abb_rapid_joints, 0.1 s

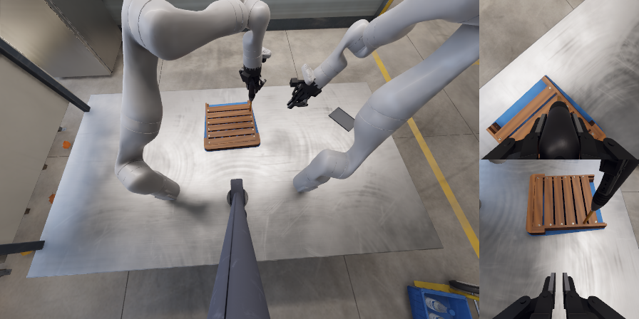R joints -17 17 -4 117 -28 56 121, 402 -283 192, 0 43 -90, 100 0 0, 10. L joints 45 41 1 65 0 66 -4, 499 -102 204, 9 -8 -99, -64 -77 0, 36. Camera -104 -3 800, 36 -2 -93, -6 -100 0
T_ROB_R: MoveAbsJ [-17.4,17.2,-4.2,116.6,-28.4,55.8,121.4], vmax, fine, tool0;
T_ROB_R: g_MoveTo 10.0;
T_ROB_L: MoveAbsJ [45.2,41.4,1.1,65.4,-0.4,66.3,-4.3], vmax, fine, tool0;
T_ROB_L: g_MoveTo 35.9;

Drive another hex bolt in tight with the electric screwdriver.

T_ROB_R: g_MoveTo 9.4;
T_ROB_L: MoveAbsJ [45.2,41.6,1.0,66.3,-0.2,65.2,-3.8], vmax, fine, tool0;
T_ROB_L: g_MoveTo 23.5;
